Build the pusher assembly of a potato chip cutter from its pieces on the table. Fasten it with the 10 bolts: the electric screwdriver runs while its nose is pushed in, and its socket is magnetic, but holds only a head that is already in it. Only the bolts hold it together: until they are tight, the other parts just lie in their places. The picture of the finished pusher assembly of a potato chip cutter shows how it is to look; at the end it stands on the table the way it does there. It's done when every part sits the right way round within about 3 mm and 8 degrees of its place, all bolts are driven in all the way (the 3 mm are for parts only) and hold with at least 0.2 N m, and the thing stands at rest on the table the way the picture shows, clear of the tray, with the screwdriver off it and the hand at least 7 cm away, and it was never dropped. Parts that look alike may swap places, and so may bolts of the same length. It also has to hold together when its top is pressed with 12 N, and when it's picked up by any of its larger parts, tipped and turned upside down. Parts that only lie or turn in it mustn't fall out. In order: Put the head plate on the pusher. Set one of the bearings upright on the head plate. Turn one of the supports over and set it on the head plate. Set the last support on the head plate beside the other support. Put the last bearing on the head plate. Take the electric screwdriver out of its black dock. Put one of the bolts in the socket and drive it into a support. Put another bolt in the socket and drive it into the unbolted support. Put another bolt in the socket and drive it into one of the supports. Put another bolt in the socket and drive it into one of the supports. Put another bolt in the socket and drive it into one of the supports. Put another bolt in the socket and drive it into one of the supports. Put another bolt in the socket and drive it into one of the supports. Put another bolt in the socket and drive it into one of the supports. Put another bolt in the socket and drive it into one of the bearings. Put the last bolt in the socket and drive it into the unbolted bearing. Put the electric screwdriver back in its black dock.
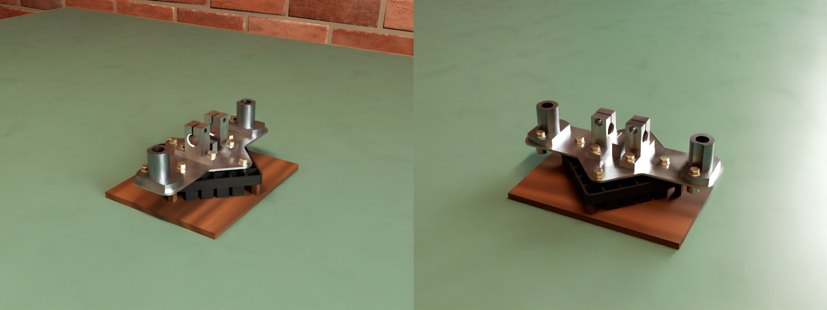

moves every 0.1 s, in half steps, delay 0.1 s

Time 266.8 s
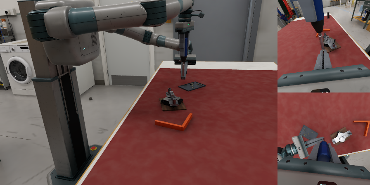C522 R560565533500600500449500414034e513505462 L559598534476551417404500528003e512552645

hold
hold
R496496498
hold
hold
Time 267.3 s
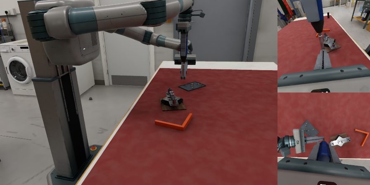C522 R560565533500600500461500408034e513505462 L559598534476551417404500528003e512552645

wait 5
R496494498
hold
R498492498
hold
hold
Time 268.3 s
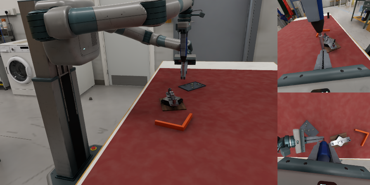C522 R560565533500600500461500408034e513504462 L559598534476551417404500528003e512552645

R496494498
R496492498
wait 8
R496494500
hold
R498490498500498500500
